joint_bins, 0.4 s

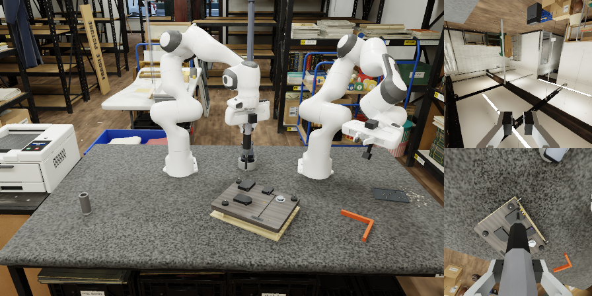R joints 17 -36 40 146 24 64 15, 258 -20 328, 1 0 -100, -42 91 0, 32. L joints 37 -41 -51 154 84 41 -130, 515 367 395, 66 -74 -10, 75 66 0, 13. Camera 1585 -92 879, -90 -3 -44, -3 100 0

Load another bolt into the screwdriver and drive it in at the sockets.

128 132 132 134 130 117 128 71 83 126 148 129 87 101 176 43
